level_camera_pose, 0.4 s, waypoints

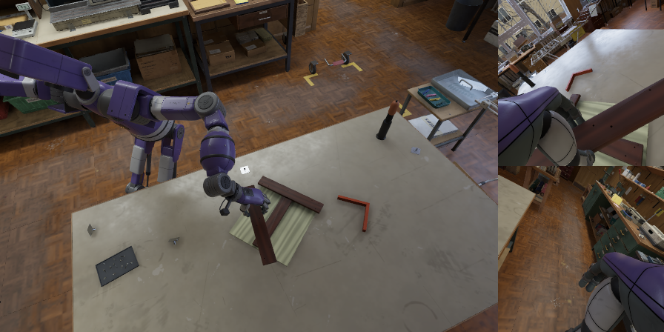R -1036 827 575, 0 100 1, -6 0 -100, 68, tips 15 5 124, 21 88 126, 4 88 125, -13 89 122. L -28 943 512, 2 100 -3, -97 2 -24, 42, tips 15 -22 124, 21 -78 125, 4 -79 125, -13 -80 122. Base. Camera 1119, -4 79 61, 100 5 0
R241707394500600501494500400068t500500500i500500500m500500500r500500500 L493736378502600497403502476042t500500500i500500500m500500500r500500500 B500500500

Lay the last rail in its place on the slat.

L494740378504600496415501447027t502472491i500521496m500506499r500503500
